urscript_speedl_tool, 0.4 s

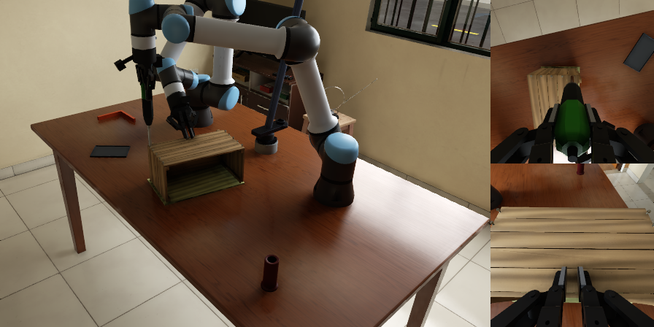R -181 695 1448, 36 70 -61, -86 0 -51, 14. L -306 511 1365, -1 100 0, -51 0 86, 33. Camera 1638, 2 49 87, 100 -4 0

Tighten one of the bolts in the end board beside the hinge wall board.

speedl(in_tool([0.000, 0.000, 0.000, 0.00, 0.00, 0.00]), a=5) # right
rq_move(213) # right
speedl(in_tool([0.001, 0.001, 0.016, 0.00, 0.00, 0.00]), a=5) # left
rq_move(187) # left
